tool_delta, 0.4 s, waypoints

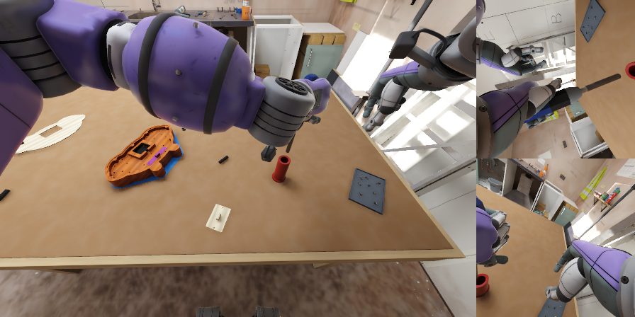R 293 220 302, 0 100 0, 34 0 94, 20, tips 15 22 124, 15 72 125, 6 44 74, -10 40 66. L 135 206 370, -11 35 93, -99 -1 -11, 0, tips 63 -97 79, 22 -48 87, 5 -42 81, -11 -37 72. Base. Head 0 50. Camera 1251, 0 77 64, 100 0 0

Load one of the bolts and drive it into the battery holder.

R500500500500500500501t500499500i500500500m500500500r500500500 L500500500500500500501t501501501i500501496m500499496r500499496 B500500500
